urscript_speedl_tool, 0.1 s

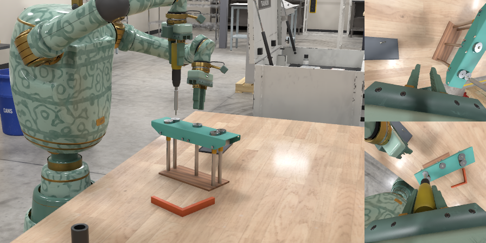R -16 261 1711, 0 100 0, 58 0 -82, 34. L 62 439 1828, -5 96 -29, -50 -28 -82, 26. Base. Camera 635, 0 26 97, 100 -1 0

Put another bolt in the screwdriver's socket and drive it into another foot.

speedl(in_tool([0.001, 0.001, 0.003, -0.01, -0.04, 0.03]), a=5) # right
rq_move(199) # right
speedl(in_tool([0.036, -0.140, 0.069, -0.12, 0.04, -1.67]), a=5) # left
rq_move(195) # left
set_base([0.000, 0.000, 0.00])
